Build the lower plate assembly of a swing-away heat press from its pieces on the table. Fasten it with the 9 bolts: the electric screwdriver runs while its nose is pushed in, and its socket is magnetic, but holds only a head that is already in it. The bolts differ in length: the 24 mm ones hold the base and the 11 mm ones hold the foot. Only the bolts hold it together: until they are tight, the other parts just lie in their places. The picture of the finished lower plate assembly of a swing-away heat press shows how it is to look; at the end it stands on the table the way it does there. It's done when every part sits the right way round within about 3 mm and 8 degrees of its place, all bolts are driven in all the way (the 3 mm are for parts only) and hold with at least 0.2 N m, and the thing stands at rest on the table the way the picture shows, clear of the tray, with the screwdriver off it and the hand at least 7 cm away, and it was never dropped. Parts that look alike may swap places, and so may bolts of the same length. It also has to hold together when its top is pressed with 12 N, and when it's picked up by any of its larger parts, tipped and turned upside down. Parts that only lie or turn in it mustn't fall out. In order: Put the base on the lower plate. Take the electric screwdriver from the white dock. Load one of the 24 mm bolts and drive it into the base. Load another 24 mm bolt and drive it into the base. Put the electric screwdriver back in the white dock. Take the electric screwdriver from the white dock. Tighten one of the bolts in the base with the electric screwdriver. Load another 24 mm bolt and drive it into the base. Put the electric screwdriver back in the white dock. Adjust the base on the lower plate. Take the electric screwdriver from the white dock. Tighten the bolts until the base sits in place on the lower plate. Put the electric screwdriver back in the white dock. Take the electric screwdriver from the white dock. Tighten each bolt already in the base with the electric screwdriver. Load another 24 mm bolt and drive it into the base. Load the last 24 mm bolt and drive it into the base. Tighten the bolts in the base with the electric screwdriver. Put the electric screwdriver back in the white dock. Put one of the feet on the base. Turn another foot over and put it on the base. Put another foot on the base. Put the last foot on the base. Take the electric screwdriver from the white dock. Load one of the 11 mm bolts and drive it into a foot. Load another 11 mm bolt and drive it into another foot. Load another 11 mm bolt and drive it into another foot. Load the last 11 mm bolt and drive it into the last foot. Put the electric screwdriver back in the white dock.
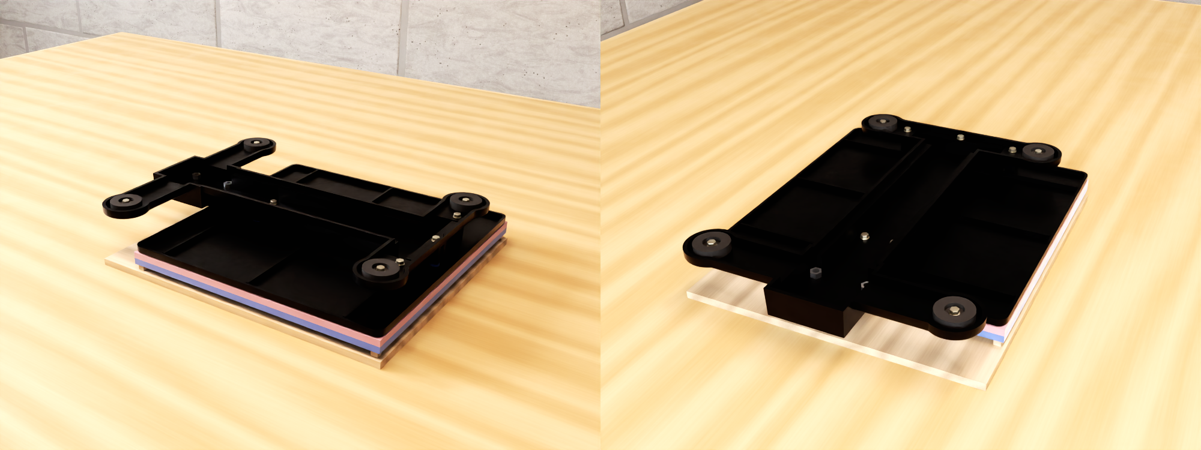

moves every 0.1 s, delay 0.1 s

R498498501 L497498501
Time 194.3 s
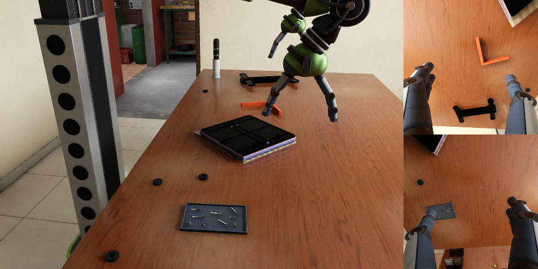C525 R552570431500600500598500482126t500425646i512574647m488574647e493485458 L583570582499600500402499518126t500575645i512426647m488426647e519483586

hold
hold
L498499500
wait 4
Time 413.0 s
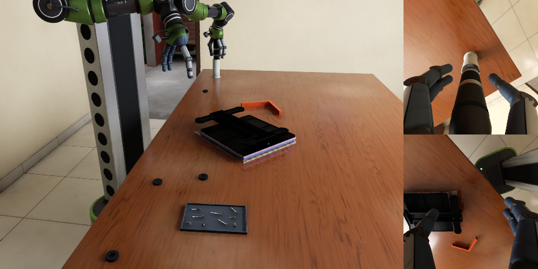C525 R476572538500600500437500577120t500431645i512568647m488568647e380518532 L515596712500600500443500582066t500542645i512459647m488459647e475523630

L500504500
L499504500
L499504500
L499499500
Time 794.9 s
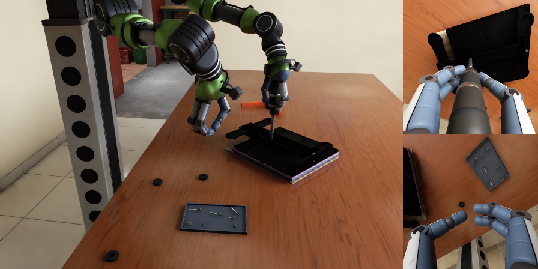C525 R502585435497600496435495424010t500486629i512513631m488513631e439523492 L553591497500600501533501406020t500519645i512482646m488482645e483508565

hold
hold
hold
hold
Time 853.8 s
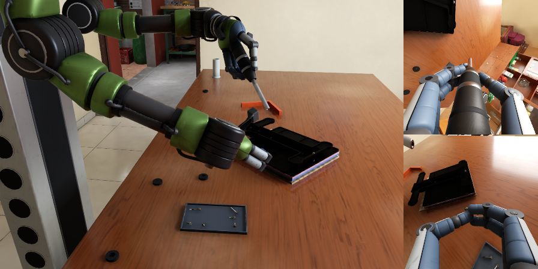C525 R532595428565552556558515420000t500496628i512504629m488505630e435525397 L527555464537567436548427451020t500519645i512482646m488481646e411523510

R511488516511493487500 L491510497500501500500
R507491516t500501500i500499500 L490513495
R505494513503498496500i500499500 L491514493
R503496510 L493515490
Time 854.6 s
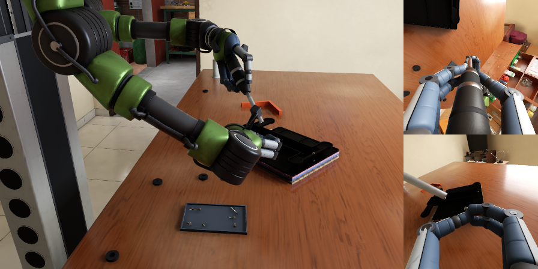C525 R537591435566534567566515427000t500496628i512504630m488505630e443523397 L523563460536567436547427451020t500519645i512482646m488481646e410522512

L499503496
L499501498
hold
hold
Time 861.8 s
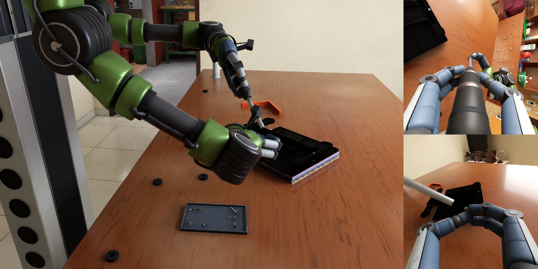C525 R537591435566534567566515427000t500496628i512504630m488505630e443523397 L523564458537567435482437425020t500519645i512482646m488481646e420525510

L498499500523542460500
L498499500523542460500
L498499500523542461500
L499499501523542461500
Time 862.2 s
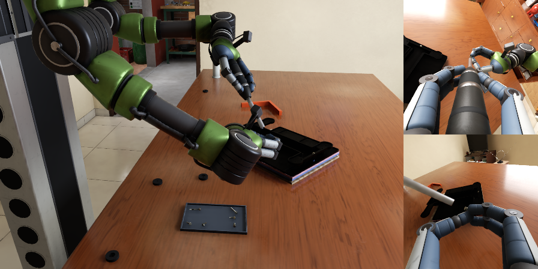C525 R537591435566534567566515427000t500496628i512504630m488505630e443523397 L523565458537567436430475433020t500519645i512482646m488481646e428526510

L499499501523542461500
L499499501523542461500
L499498500522542461500
L498498500522542461500
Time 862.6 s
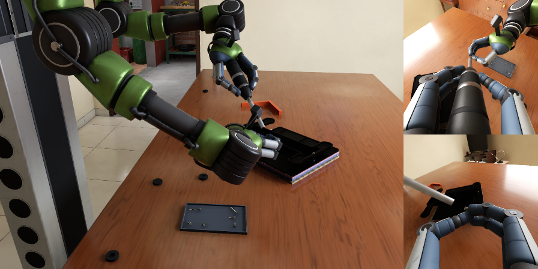C525 R537591435566534567566515427000t500496628i512504630m488505630e443523397 L523565459537567435407523471020t500519645i512482646m488482646e433526510

L498498500523541461500
L498499501523541460500
L499499501523541460500
L499499501523542460500
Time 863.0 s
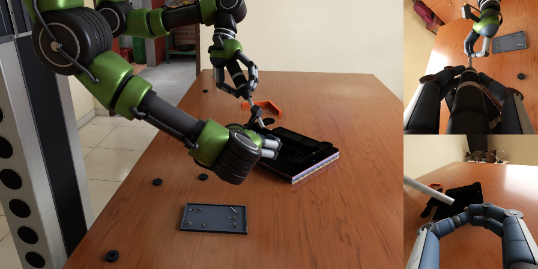C525 R537591435566534567566515427000t500496628i512504630m488505630e443523397 L523565459537567435424561520020t500519645i512482646m488482646e432526511

L499498501523541461500
L498498501518533469500
L498498500512520480500
hold
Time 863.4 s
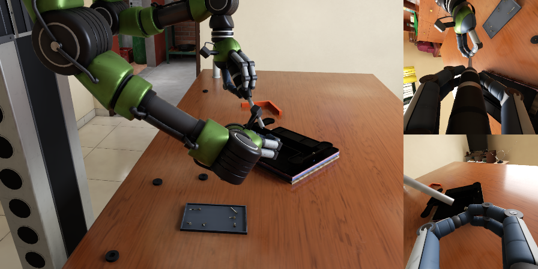C525 R537591435566534567566515427000t500496628i512504630m488505630e443523397 L523565459536567435463574556020t500519645i512483646m488482646e429526513

hold
hold
L499499501
hold
hold
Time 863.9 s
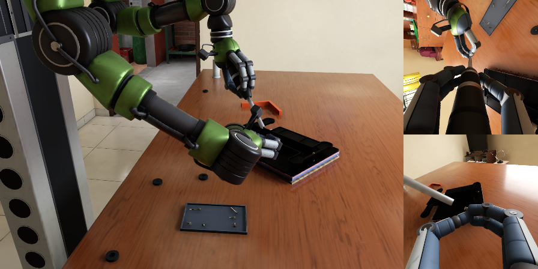C525 R537591435566534567566515427000t500496628i512504630m488505630e443523397 L523565459537568436467574559020t500519645i512482646m488482646e428526513

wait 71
Lt500468482
hold
hold
hold
hold
hold
hold
hold
hold
hold
hold
hold
hold
hold
hold
hold
hold
hold
hold
hold
hold
hold
hold
hold
hold
hold
hold
hold
hold
hold
hold
hold
hold
hold
hold
hold
hold
hold
hold
hold
L499500500
L500502497
L501505494
L502506492500501500500
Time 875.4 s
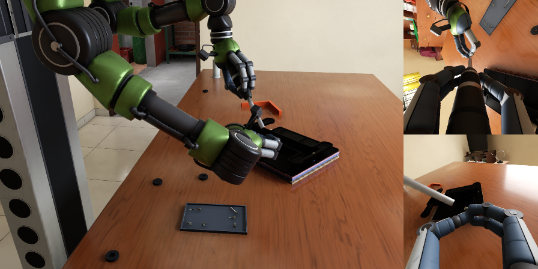C525 R537591435566534567566515427000t500496628i512504630m488505630e443523397 L523566458537568436466574559020t500519645i512482646m488482646e428526513

L503507491
L503506493
L502504495
L501502497
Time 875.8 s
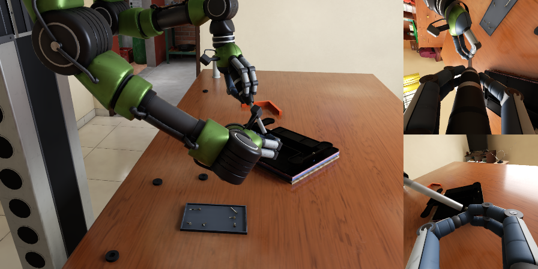C525 R537591435566534567566515427000t500496628i512504630m488505630e443523397 L525568456536568436467574559020t500519645i512482646m488482646e430526513

L500501498499499501500
R498499500 L500501499497495504500
L499500499494490510500
Ri500498499 L499500500489480519500
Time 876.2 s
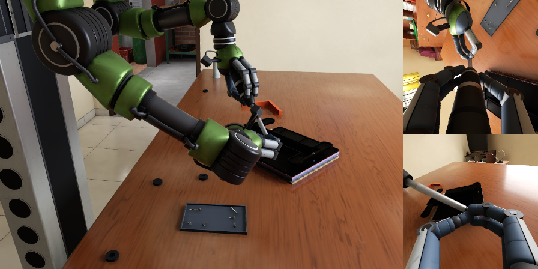C525 R537591435566534567566515427000t500496628i512504630m488505630e443523397 L525569455536567435464574557020t500519645i512482646m488482646e431526513

L499499500485471528500
Rt500502499m500497499 L499499500481465534500
L499499500480462538500
L499499500479461539500
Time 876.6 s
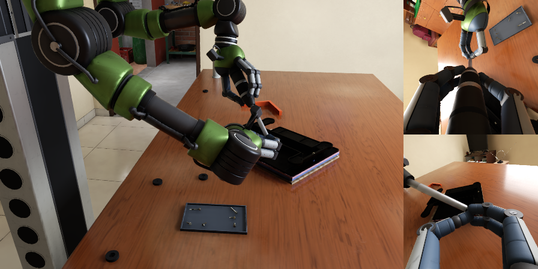C525 R537591435566534567566515427000t500497628i512504630m488504630e443523397 L525569455537567435426563523020t500519645i512482646m488482646e435526511

Rt500501500m500498500 L499498500479461539500
L499498500478461539500
Rm500497499 L499498500478461539500
L499499500478460539500
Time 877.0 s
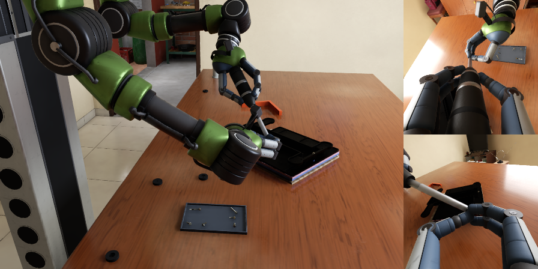C525 R537591435566534567566515427000t500496628i512504630m488504631e443523397 L525569455536567435407527476020t500519645i512483646m488482646e436526510

L499499500478460539500
Rm500498499 L500499500478460539500
L500499501478460539500
Ri500498499 L500499501478460539500
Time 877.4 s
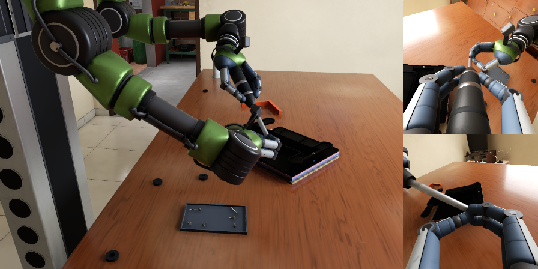C525 R537591435566534567566515427000t500497628i512504631m488504630e443523397 L526568454536567435425480437020t500519645i512483646m488482646e433526510

R499499500 L499499501479460538500
L499498500479460538500
L499499500479460538500
L499499500478460538500
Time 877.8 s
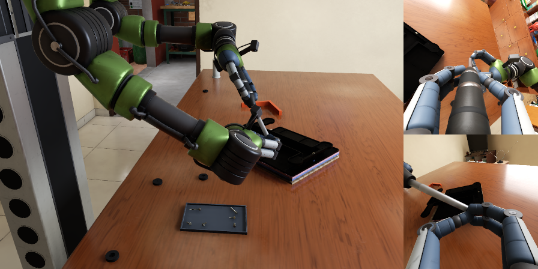C525 R537591435566534567566515427000t500496629i512504631m488504630e443523397 L526568454536567435465446424020t500519645i512483646m488482646e428526510

Rt500504497i500496497m500495498 L499500501478460538500
L499500501478460538500
Rt500501500i500499499m500498499 L499500501481463535500
Rt500500501 L499500500489478520500
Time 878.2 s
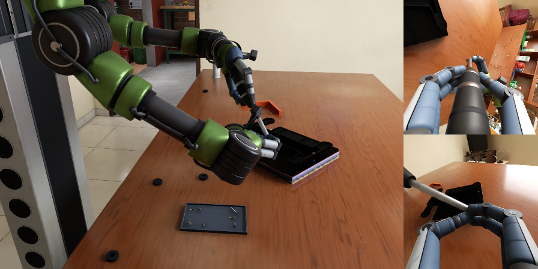C525 R537591435566534567566515427000t500497628i512504631m488503630e443523397 L526568454536567435530426440020t500519645i512483646m488482646e417524512

Rm500499499 L499500500497494505500
L499500499502504496500
Rt500499500m500499499 L500500499504506494500
hold
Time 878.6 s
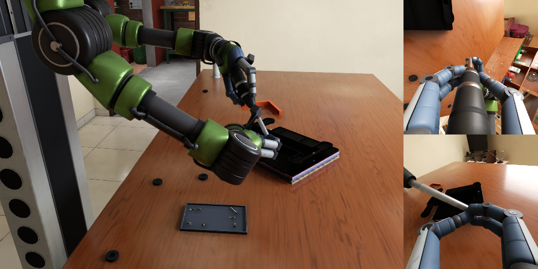C525 R537591435566534567566515427000t500497629i512504631m488504631e443523397 L526568454537567435535425443020t500519645i512483646m488482646e416524513

hold
Rt500501499i500498498m500498499
hold
Ri500497498
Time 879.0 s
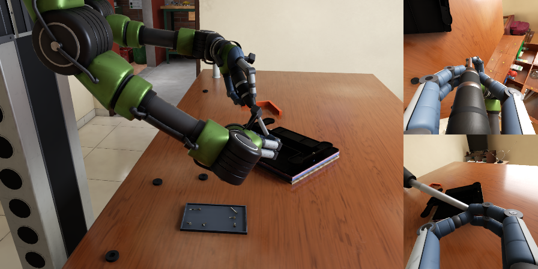C525 R537591435566534567566515427000t500496628i512505631m488504631e443523397 L526568454537567435533426442020t500519645i512483646m488482646e417524513

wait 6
Rt500501500
R499499500i500498499
R499500500t500500501
R500500499m500499500
R500501499t500499501i500499499
R500501498
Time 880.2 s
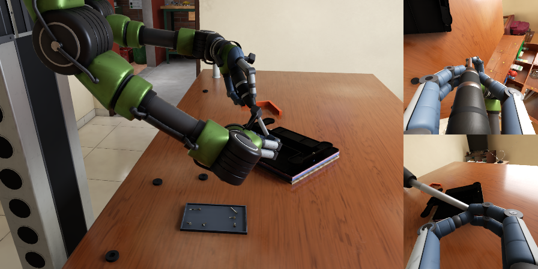C525 R537591435566534567566515427000t500496629i512504631m488505631e444523396 L526569454537567435533426442020t500519645i512483646m488482646e417524513

R500502498
R501502498
R501502498 L499498501
R501502497
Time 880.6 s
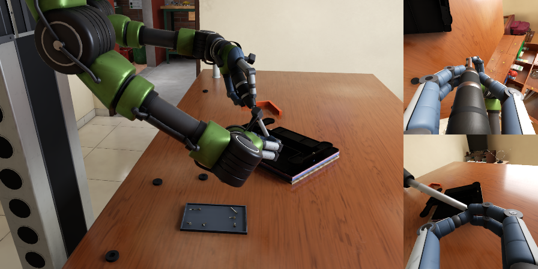C525 R537592434566534567566515427000t500496629i512504631m488504631e445522396 L526569454537567435533426442020t500519645i512482646m488481646e417524513

R501502497
R501502497
R500502498
hold
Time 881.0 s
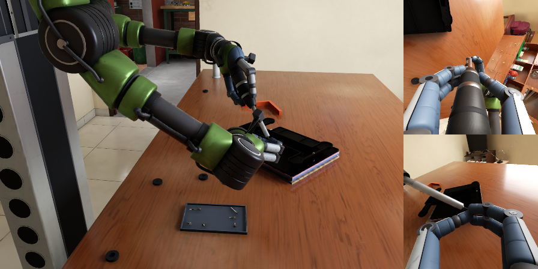C525 R538592433566534567566515427000t500495629i512504631m488504631e447522395 L526569454537567435533426442020t500519645i512482646m488481646e417524513

L498499500
hold
hold
hold
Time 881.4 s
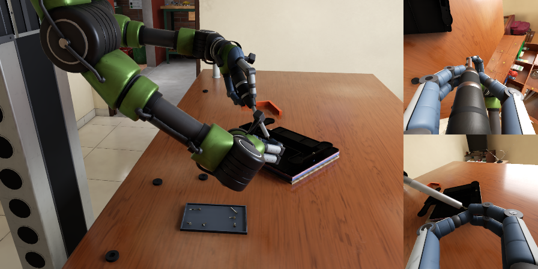C525 R538593433566534567566515427000t500495629i512504631m488504631e447522395 L526569454537567436533426441020t500519645i512482646m488481646e417524513

hold
hold
hold
hold
hold
hold
hold
hold
hold
hold
hold
hold
hold
hold
hold
hold
hold
hold
hold
hold
hold
hold
hold
hold
hold
hold
hold
hold
hold
Lt500468483
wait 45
Rt500499500i500500499m500500499
Rt500496500i500503499m500503499
Rt500494500i500505500m500505500
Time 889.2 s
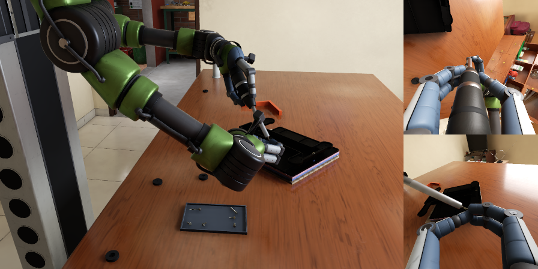C525 R538593433566534567566515427000t500495629i512505631m488505631e447522395 L526569454537567436533426441020t500519645i512482646m488481646e417524513

hold
hold
Rt500498500i500502500m500502500
Rt500498500i500503500m500503500
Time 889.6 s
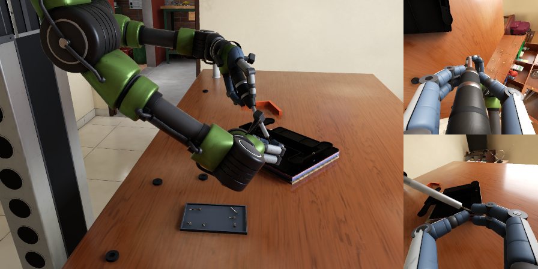C525 R538593433566534567566515427004t500489629i512510631m488510631e447522395 L526569454537567436533426442020t500519645i512482646m488481646e417524513

Ri500502500 L499498501
hold
Rt500498500i500502500m500502500
R498499499 L498497502
R496498497 L498496503
R493497493 L499494505
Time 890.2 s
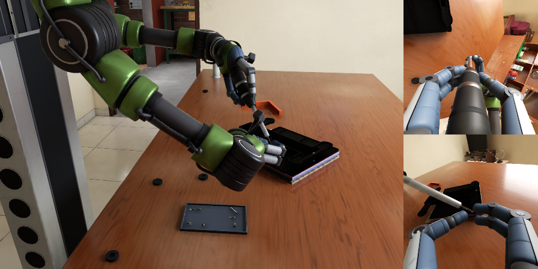C525 R538593433566534567566515427009t500486629i512513631m488513631e447522395 L526568455537567435533426442020t500519645i512482646m488481646e416524513

R490496490 L502493506
R486495486499500501500 L508491507
R482496482497500503500 L516491508
R476498479494500508500 L523491511502501500500
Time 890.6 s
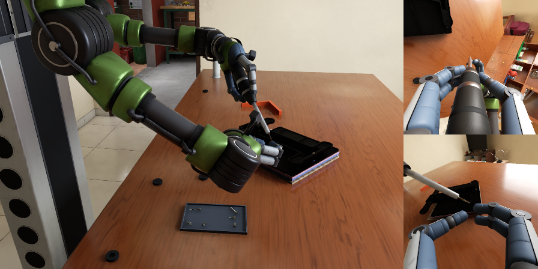C525 R534592429566536567566515427010t500486629i512513631m488513631e442523395 L528566457537567435533426442020t500519645i512482646m488481646e418524512

R471500476490501513500 L527492514504502500500
R465504475485502520500 L528494520509504500500
R460506475480503525500 L526496526514507500500
R457508476476505530500 L524498534521509501500
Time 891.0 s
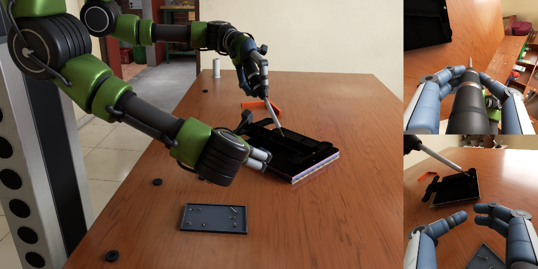C525 R525593421558555559562516424010t500486629i512513631m488513631e430526397 L537565462534572439530430435020t500519645i512482646m488481646e426526510

R455508477474506533500 L520500541526512503500
R456509478473508534500 L518502544530512506500
R457509478473510534500 L516503546532513508500
R460511479474511533500 L515503544533512511500
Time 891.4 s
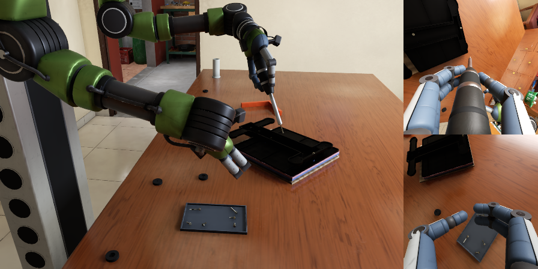C525 R511597414537586536551514415010t500486629i512513631m488513631e420526401 L542566475524588458523453415020t500519645i512482646m488481646e439526510

R463512481474512532500 L513503542533511513500
R467514484477511528500 L511505537530508514500
R472515487480510523500 L510508532526506513500
R480516490485507517500 L507512524520504511500
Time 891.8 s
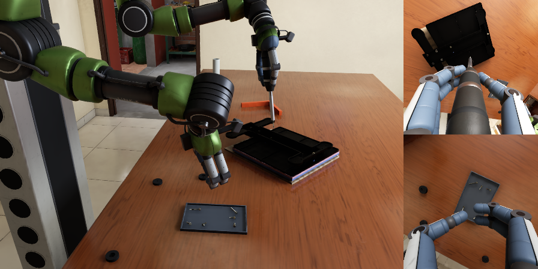C525 R501601408513599511539506408010t500486629i512513631m488513631e418526401 L546568487510598484518482403020t500519645i512483646m488481646e449526510

R486516493490505511500 L505516517515503509500
R492514496 L502518510
R495511498 L500518505505501503500
R498507499 L499515502
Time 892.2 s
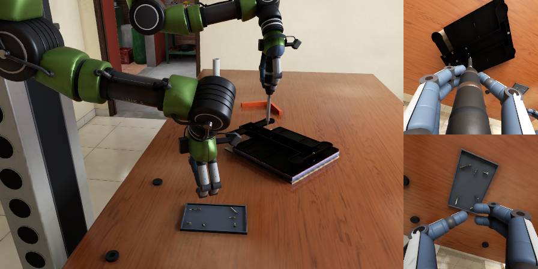C525 R496606405501600500533500406010t500486629i512513631m488513631e419526401 L547574493500600500516500401020t500519645i512483646m488482646e458524510

L499511500
R499501500500500500500 L499506500
hold
hold
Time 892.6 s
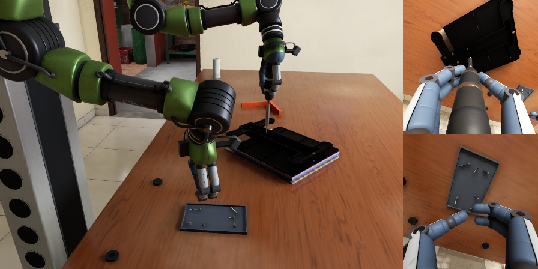C525 R496607405500600500533500406010t500486629i512513631m488513631e420526401 L547577493500600500516500401020t500519645i512483646m488482646e458524510

L499499500
hold
hold
hold
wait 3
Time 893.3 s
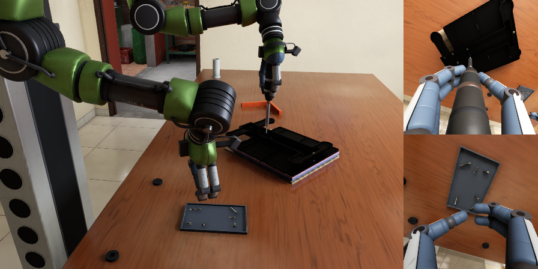C525 R496607405500600500533500406010t500486629i512513631m488513631e420526401 L547577493500600500516500401020t500519645i512483646m488482646e458524510

hold
hold
hold
hold
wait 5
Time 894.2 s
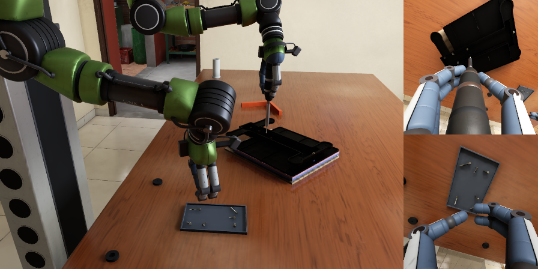C525 R496607405500600500533500406010t500486629i512513631m488513631e420526401 L547577493500600500516500401020t500519645i512483646m488482646e458524510

hold
hold
hold
hold
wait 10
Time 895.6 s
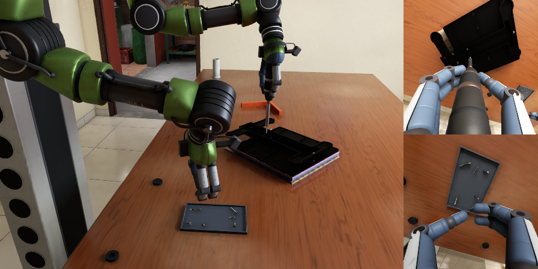C525 R496607405500600500533500406010t500486629i512513631m488513631e420526401 L547577493500600500516500401020t500519645i512483646m488482646e458524510

hold
hold
hold
hold
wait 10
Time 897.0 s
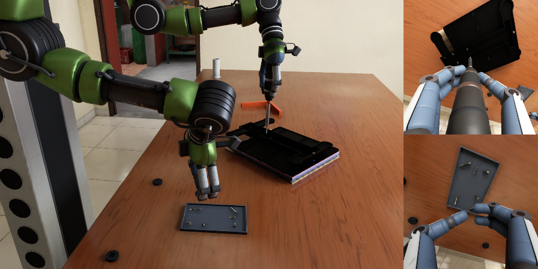C525 R496607405500600500533500406010t500486629i512513631m488513631e420526401 L547577493500600500516500401020t500519645i512483646m488482646e458524510

hold
L499499500
L499500500
L500502501
L500504501
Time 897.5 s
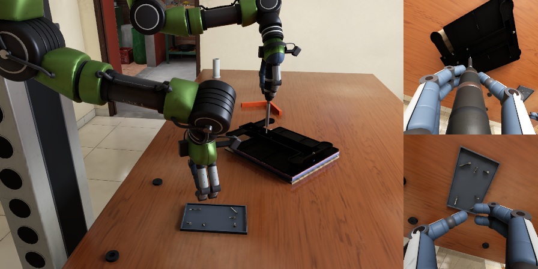C525 R496607405500600500533500406010t500486629i512513631m488513631e420526401 L547578493500600500516500401020t500519645i512483646m488482646e458524510

L500506501
L500507501
L500506501
L499505500
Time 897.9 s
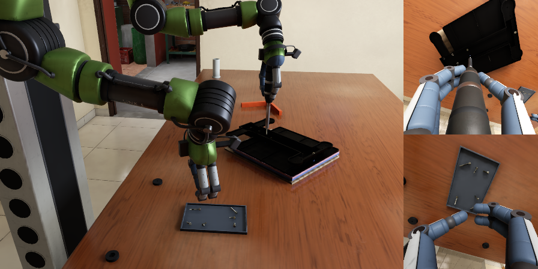C525 R496607405500600500533500406010t500486629i512513631m488513631e420526401 L548580493499600500516500401020t500519645i512483646m488482646e459524510

hold
hold
L499499500
hold
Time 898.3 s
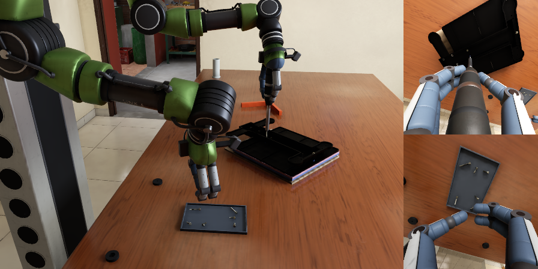C525 R496607405500600500533500406010t500486629i512513631m488513631e420526401 L548581493500600500516500401020t500519645i512483646m488482646e459524510

hold
hold
hold
Lm500525488
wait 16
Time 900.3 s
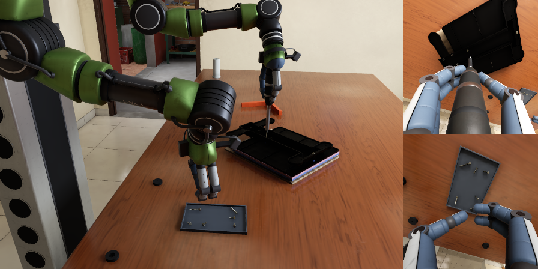C525 R496607405500600500533500406010t500486629i512513631m488513631e420526401 L548581493500600500516500401020t500519645i512483646m488481646e459524510

hold
hold
hold
hold
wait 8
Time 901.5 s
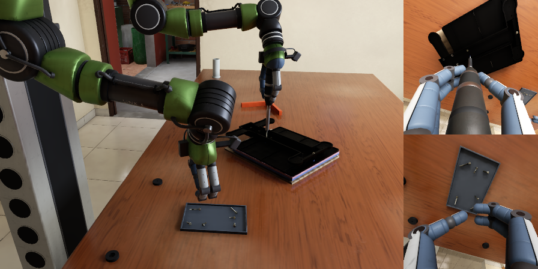C525 R496607405500600500533500406010t500486629i512513631m488513631e420526401 L548581493500600500516500401020t500519645i512483646m488481646e459524510

hold
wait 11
L499499500
L499500500
L499502500
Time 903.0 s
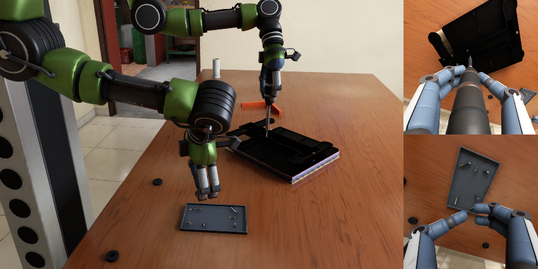C525 R496607405500600500533500406010t500486629i512513631m488513631e420526401 L548581493500600500516500401020t500519645i512483646m488481646e459524510

L499504500
L499505500
L499504500
L499503500
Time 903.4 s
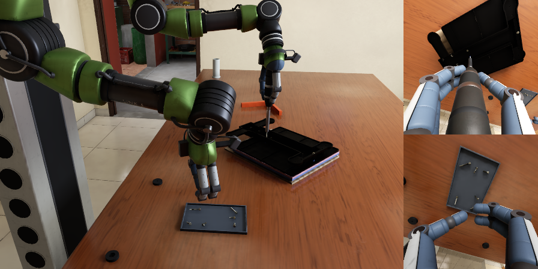C525 R496607405500600500533500406010t500486629i512513631m488513631e420526401 L548583493499600500516500401020t500519645i512483646m488481646e459524510

L500502500
hold
hold
L498499501
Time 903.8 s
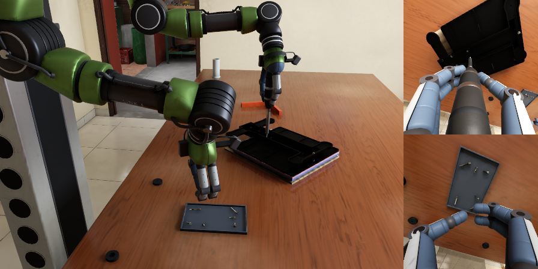C525 R496607405500600500533500406010t500486629i512513631m488513631e420526401 L548584493500600500516500401020t500519645i512483646m488481646e459524510

hold
L497499500
L498499499
L499499499
